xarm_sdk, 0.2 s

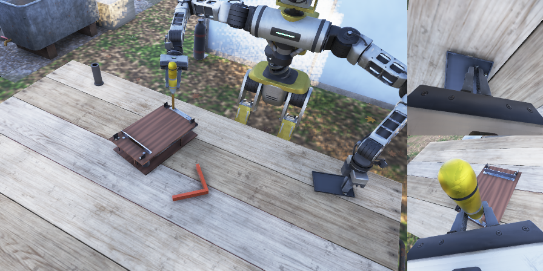R 397 -345 205, 72 34 -60, 42 -91 0, 33. L 405 411 15, 0 0 -100, 95 31 0, 8. Base. Camera 1273 182 921, -66 -28 -70, -44 90 6
right.set_servo_cartesian([396.9, -344.9, 205.3, -179.9, -52.9, 25.1])
right.set_gripper_position(256)
left.set_servo_cartesian([404.8, 411.2, 15.0, 179.8, 0.0, 107.9])
left.set_gripper_position(64)
base.move(0.0, 0.0, 0.0)

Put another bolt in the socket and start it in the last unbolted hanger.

right.set_servo_cartesian([397.4, -344.8, 200.5, -179.8, -52.4, 24.9])
right.set_gripper_position(183)
left.set_servo_cartesian([405.2, 410.4, 13.0, 179.8, 0.0, 107.9])
left.set_gripper_position(88)
